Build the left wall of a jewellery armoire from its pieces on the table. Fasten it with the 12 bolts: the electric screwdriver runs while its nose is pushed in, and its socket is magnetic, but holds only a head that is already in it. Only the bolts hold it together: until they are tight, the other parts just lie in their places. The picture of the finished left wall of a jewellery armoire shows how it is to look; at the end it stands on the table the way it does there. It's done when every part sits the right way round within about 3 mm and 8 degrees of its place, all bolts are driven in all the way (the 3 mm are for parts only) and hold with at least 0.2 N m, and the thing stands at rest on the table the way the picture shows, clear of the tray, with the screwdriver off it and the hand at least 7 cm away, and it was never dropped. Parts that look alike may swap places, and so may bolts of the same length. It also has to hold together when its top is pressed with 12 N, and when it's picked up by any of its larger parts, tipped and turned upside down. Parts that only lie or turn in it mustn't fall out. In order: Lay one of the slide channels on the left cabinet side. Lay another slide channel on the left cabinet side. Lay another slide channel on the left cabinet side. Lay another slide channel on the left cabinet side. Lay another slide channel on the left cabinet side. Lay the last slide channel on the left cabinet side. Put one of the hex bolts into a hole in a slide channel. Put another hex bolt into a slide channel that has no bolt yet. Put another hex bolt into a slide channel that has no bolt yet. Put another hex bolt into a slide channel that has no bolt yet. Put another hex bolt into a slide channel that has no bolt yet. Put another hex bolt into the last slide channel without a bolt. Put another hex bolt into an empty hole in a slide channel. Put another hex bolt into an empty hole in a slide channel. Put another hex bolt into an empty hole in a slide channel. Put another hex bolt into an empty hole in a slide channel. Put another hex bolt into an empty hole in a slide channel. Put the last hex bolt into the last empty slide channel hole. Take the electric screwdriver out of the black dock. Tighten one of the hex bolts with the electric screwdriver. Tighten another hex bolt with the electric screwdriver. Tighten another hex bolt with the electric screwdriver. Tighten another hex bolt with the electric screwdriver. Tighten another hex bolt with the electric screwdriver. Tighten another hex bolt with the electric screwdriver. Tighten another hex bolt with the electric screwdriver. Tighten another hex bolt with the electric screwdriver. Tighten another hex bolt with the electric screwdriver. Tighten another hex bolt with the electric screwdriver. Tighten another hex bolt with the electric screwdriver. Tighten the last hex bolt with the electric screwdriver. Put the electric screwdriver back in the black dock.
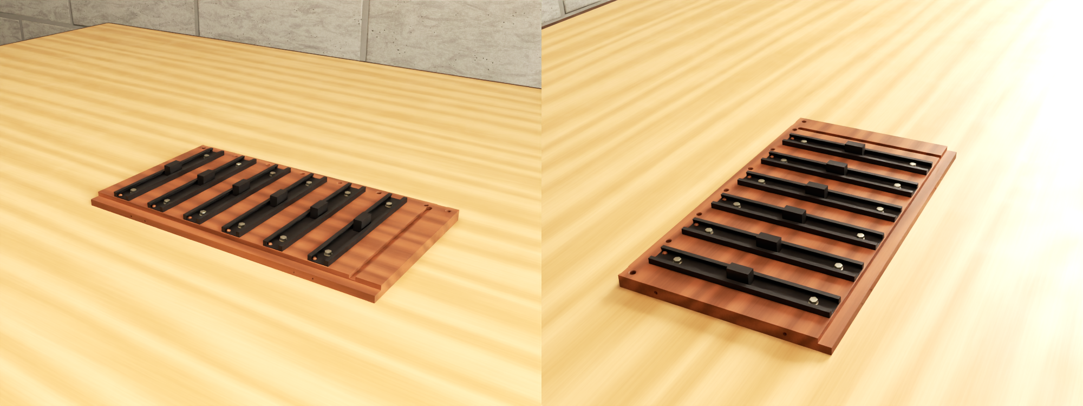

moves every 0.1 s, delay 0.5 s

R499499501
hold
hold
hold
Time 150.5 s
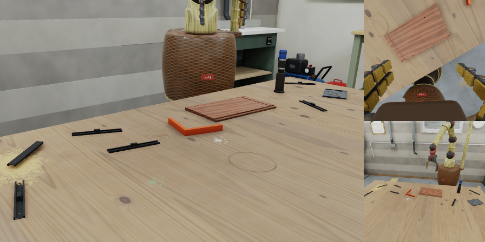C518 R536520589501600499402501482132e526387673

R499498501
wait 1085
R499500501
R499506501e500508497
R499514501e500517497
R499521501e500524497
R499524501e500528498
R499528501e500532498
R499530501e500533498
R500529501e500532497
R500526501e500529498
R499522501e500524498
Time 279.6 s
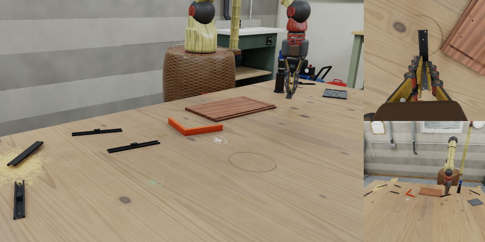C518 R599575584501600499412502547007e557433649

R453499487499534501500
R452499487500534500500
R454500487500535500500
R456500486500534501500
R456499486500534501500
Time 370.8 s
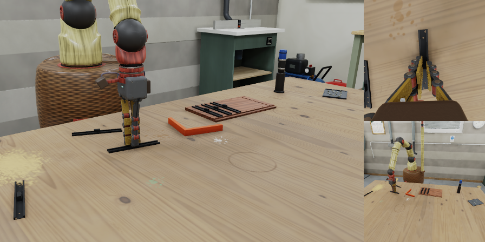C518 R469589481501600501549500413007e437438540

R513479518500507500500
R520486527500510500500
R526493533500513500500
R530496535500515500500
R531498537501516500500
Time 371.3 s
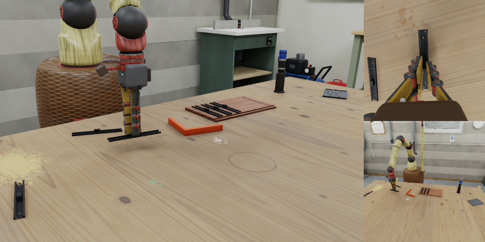C518 R471579483501600500547500412007e435432546

R531498538501516499500
R531498538500516499500
R530498538500516499500
R530498537501516499500
R530499537501516499500
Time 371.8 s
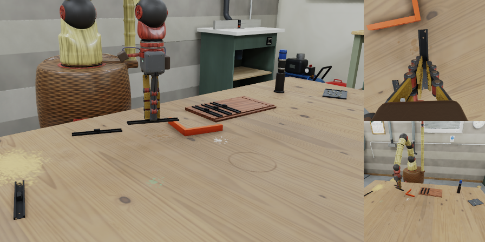C518 R485576500501600500524500403007e440428556

R530499537501516500500
R530498538501516500500
R530498539501516499500
R530498540501516499500
R531498539501516499500
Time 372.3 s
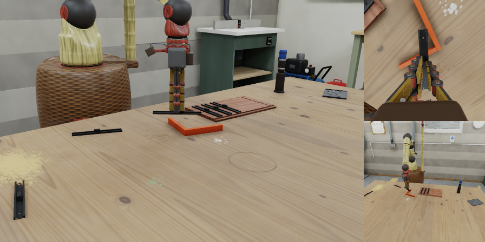C518 R501575519501600499494499400007e447427565

R533497538500516499500
R533498538500516499500
R531498539501516499500
R531498539501516499500
R531498539501516499500
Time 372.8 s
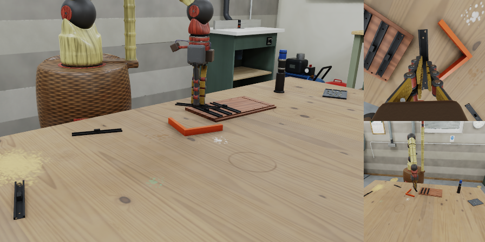C518 R517575540501600500465500406007e455428574

R531499539501516499500
R531500538501515499500
R529502535500514499500
R525505530500513499500
R518509522501510499500
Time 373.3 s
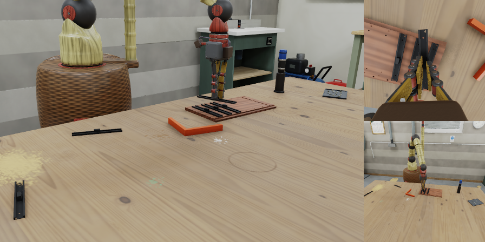C518 R534575561501600499439500421007e464431584

R511513514501506500500
R504514506
R499513502
R498508500
R499503500500500499500
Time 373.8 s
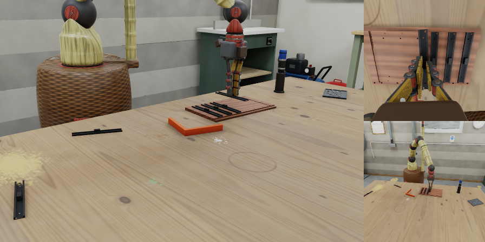C518 R548578578501600499421500438007e473436591

hold
hold
hold
hold
hold
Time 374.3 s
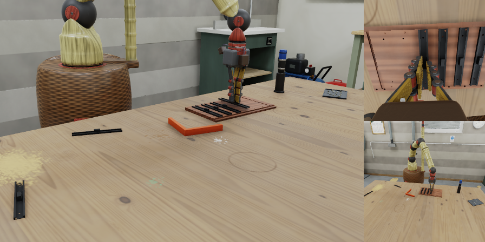C518 R550584579501600500420500440007e477440591

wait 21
R498499501
R498500501
R498501501
R499501501
R499501501
R499501501
R499501501
R499501501
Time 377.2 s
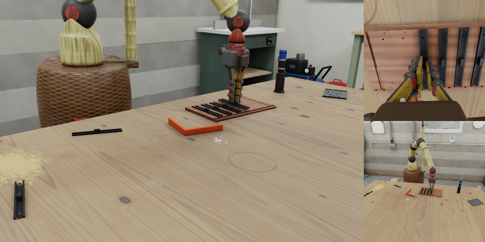C518 R549585579501600500420501440007e477440591

hold
R499500501
R499500501
hold
hold
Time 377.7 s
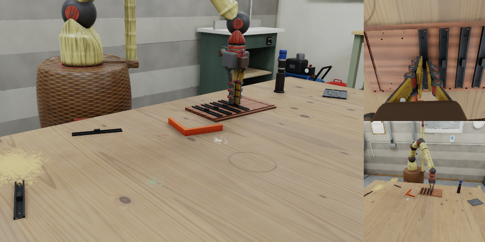C518 R549587580501600500420501440007e478441591

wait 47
R499499501500500500508
hold
hold
hold
hold
hold
hold
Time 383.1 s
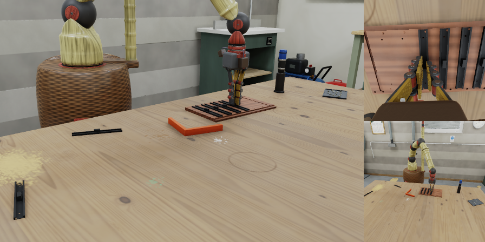C518 R549587580501600499420501440007e478441591

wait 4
R499497500
R499495500
R498489501
R498483501
R495479498500499500500
R489478493500497501509
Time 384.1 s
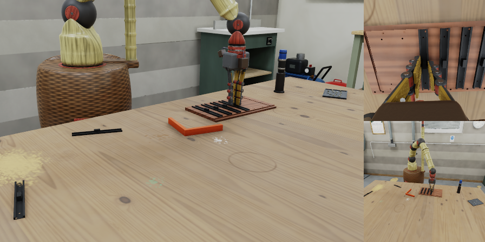C518 R549587580501600500420501440015e478441591

R478482488500493501500
R470487483500490500500
R462493478500489500500
R459496475500488500500
R458498474499487500500
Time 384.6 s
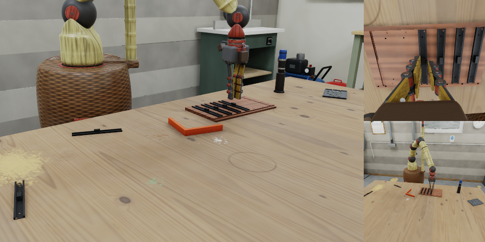C518 R547579578501600500421500438015e473436591

R457499474499486501500
R457499475500486501500
R456499476500487501500
R456499475499487500500
R457499475499487500500
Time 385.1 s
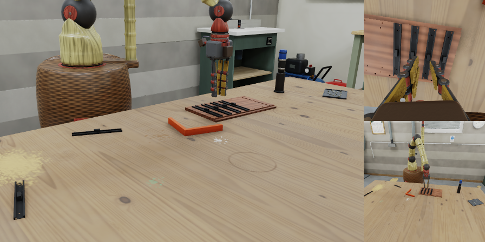C518 R529576566502600500436501423024e461428586

R456499475499487501500
R455498474499487501500
R455498473499486501500
R456499474500486501500
R457499474500487501500
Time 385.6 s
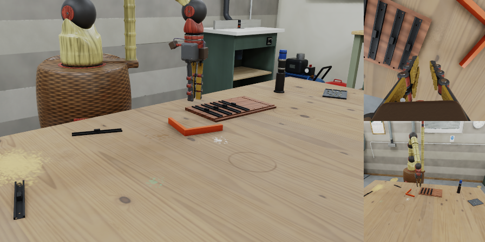C518 R506576552502600500457501410024e448423580

R457498474499487501500
R457498475499487501500
R456498476499487501500
R456498475499487501500
R456499474499486501500
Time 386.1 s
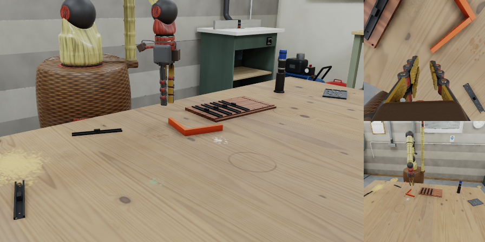C518 R483576537502600501481501402024e436420575

R456499474499486501500
R455498474499487501500
R457499476499488501500
R461501478499488501500
R470503483499490501500
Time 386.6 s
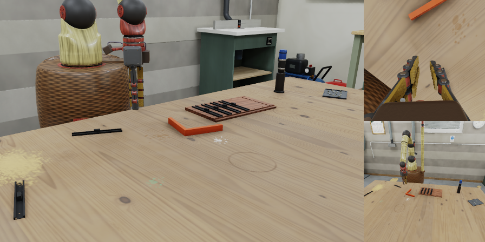C518 R461576523502600501506501400024e426419570

R478504487499493501500
R488505492
R495504496499499501500
hold
hold
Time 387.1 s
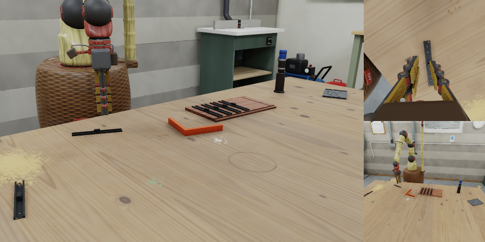C518 R440577511503600501528500404024e418420564

R499499501
hold
R499499500
hold
hold
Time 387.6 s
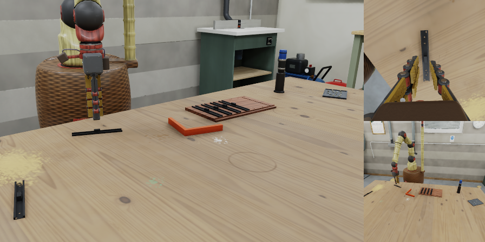C518 R437579509502600500531500405024e417421562

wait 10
R499500501500500500492
R499502500
R500506500
R500510500
R500513500
R499514499
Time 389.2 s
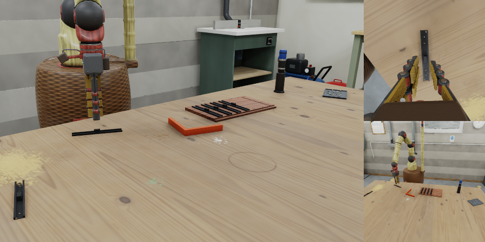C518 R437579509501600500531500405024e417421561

R499513499
R499510500
R499507501
R499503501
R499501500
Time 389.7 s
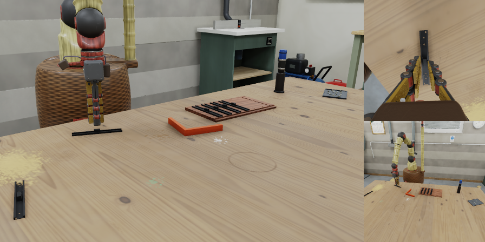C518 R438586508501600500531500405016e419425556

hold
hold
hold
hold
hold
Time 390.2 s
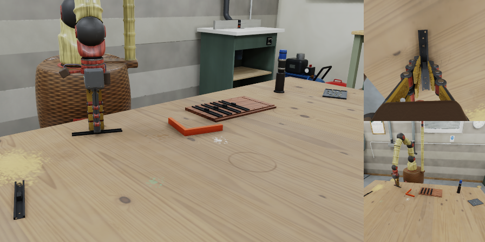C518 R438590508501600500531500405017e420427553

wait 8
R499498501500499500492
R499498501500499500492
R499499501500500500491
hold
hold
hold
hold
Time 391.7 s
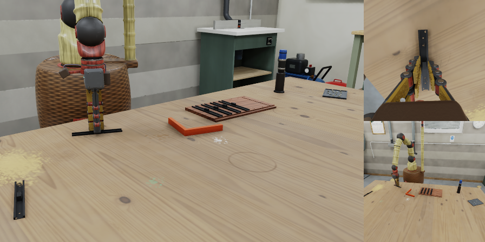C518 R438590508501600500532500405017e420427553

R500498501500500500497
hold
R499498500
hold
hold
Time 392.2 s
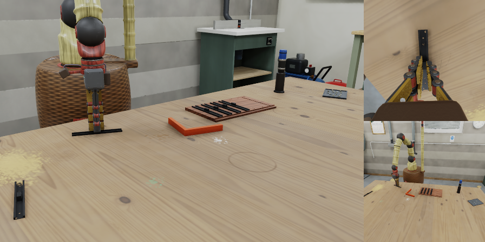C518 R438590508501600500531500405008e420427553

R499498501
R499495501
R499491501
R499484501
R500479502
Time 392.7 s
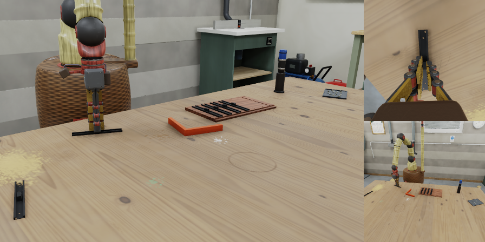C518 R438590508501600500531500405007e421427553

R504474504500501500500
R510475507500503500500
R518480512500506500500
R527487518500509500500
R535493522500510500500
R540497524501511499500
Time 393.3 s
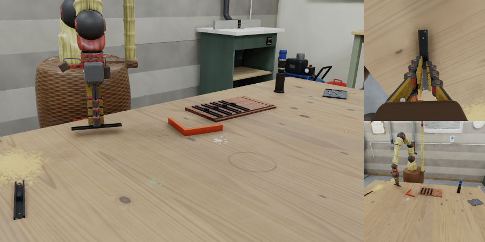C518 R438583508501600500531500405007e419422560

R542499526501512499500
R542499527500512499500
R541499527500512499500
R540498527501512498500
R540498527501513498500
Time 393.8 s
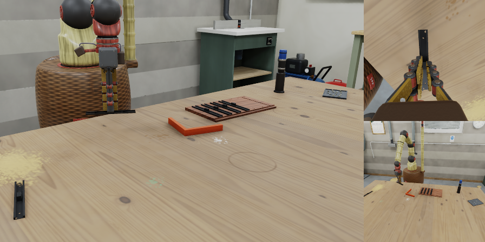C518 R452576517500600499518499402007e424419568

R540499528501513499500
R541499528501512499500
R541499527501512499500
R541499527501512499500
R541499527501512498500
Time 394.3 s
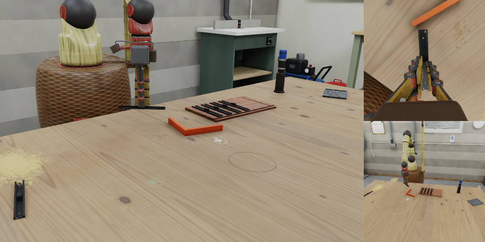C518 R474575531501600499495499400007e433419574

R540500527501512498500
R540499527500512499500
R541498526500512499500
R542498526501512499500
R541498526501512499500
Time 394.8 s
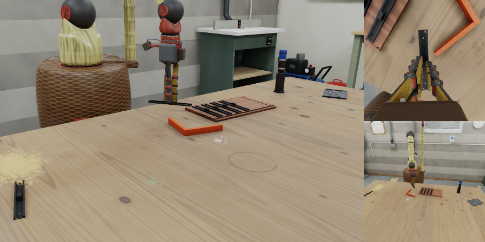C518 R496576545500600500473500404007e444422579

R540499526501512499500
R540500527501512499500
R540499527500512499500
R541498526500512499500
R540498526501512499500
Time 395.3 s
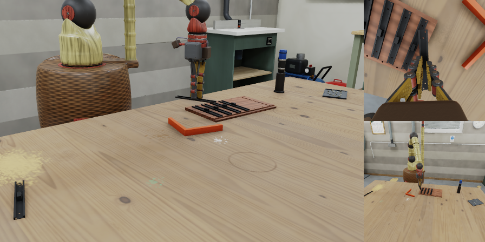C518 R517576560501600499452500412007e456426584

R540499525501512498500
R537500524500512499500
R533503521500511499500
R526507517500508499500
R516512511501505499500
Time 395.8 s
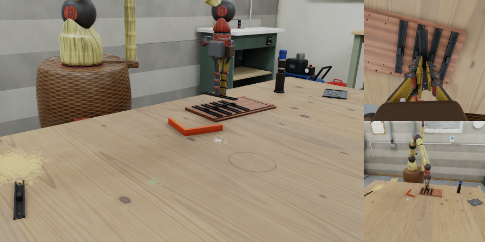C518 R539576574500600499434500425007e468432590

R509514506501503499500
R503512502
R500509501
R500504501
R500502501
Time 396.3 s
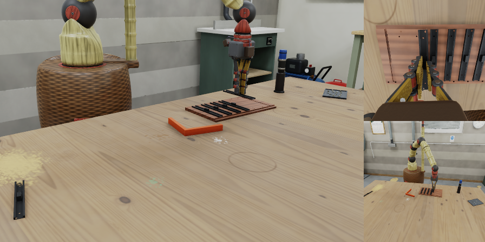C518 R556579585500600499421500438007e479440594

hold
hold
hold
hold
hold
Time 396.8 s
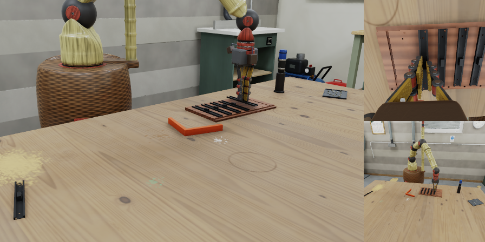C518 R558585586501600500420501440007e482444594

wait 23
R499499501499500500500
R499501502
R499502502
R498501502
R498500501
R499500501
R499500501
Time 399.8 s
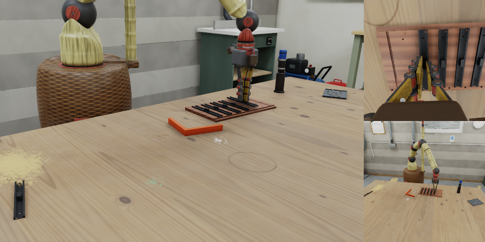C518 R558585586501600500420501440007e482444595

R499500501
hold
R498500500
hold
R498500501
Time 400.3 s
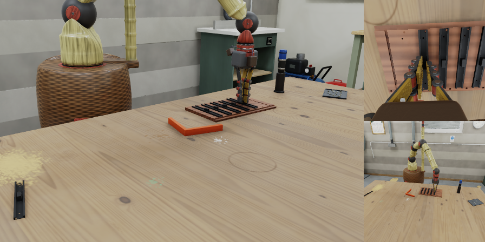C518 R558587586501600499420500440007e483445595

hold
hold
hold
hold
hold
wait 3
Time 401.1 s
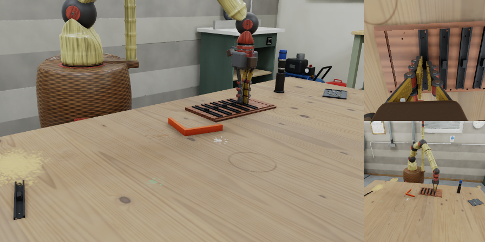C518 R558587586501600499420501440007e483445595

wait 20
R498499501500500500508
hold
hold
hold
hold
hold
hold
hold
hold
hold
hold
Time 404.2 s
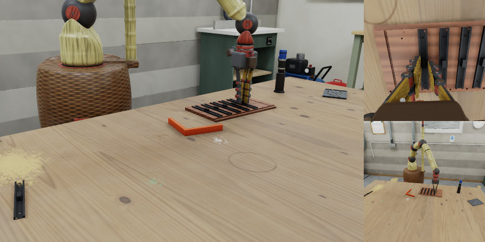C518 R558587586501600500420501440015e483445595

R499497501
R499495500
R499487500
R498480499500500500509
R494476494
R488478487
R482483478500501500500
R475491471
R470496466500501500500
R467497463499502500500
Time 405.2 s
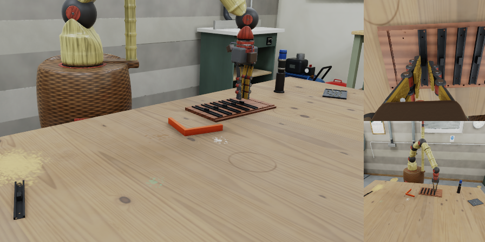C518 R557581585501600500420501440015e479441594

R465497462
R466497461499502501500
R467498462
R468499462500501501500
R468499462500502500500
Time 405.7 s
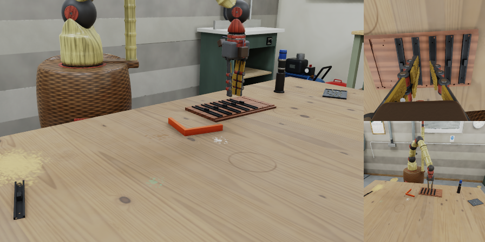C518 R544576569502600500419501441024e470434587

R468499462
R468499462499502500500
R468498462
R467498462499501501500
R466499462499501501500
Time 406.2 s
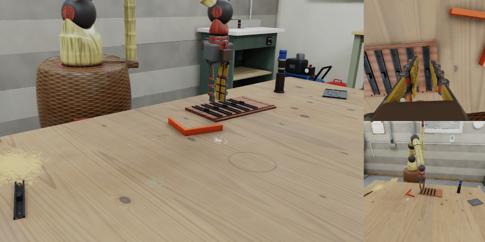C518 R527576548501600500417501444024e461430577

R466500461499502501500
R467499461
R467498461499502500500
R468497461
R468497462499502501500
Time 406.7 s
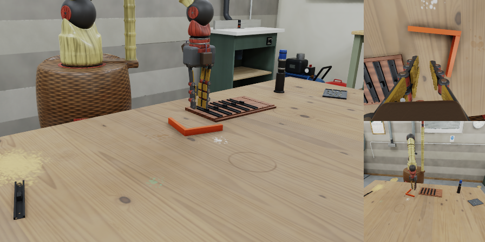C518 R510576527502600500416501446024e453429567

R468498462
R468499462499501501500
R469499462499502500500
R468498462
R468497461
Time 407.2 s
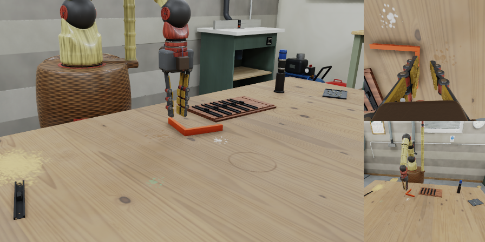C518 R494576505502600499414501449024e445429557

R467497461499502501500
R467498462
R467500462500502500500
R467500461
R467500461499502501500
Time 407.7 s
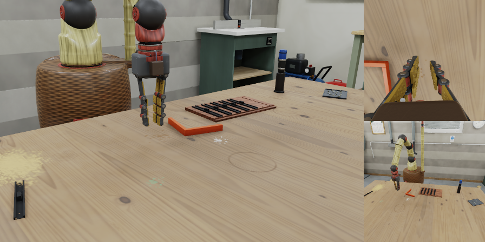C518 R477576484502600499413501451024e438432547

R467499462
R467498462499501500500
R467497462499502500500
R467497462
R468498462499502501500
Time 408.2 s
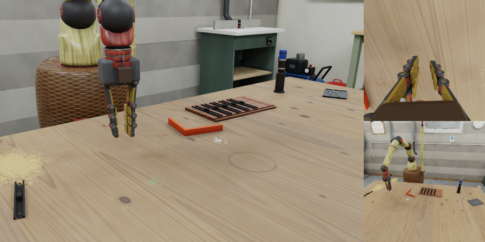C518 R460577462502600500411501454024e430437535

R469498462
R469498463499501500500
R468498462499502500500
R468499462
R470500463499501500500
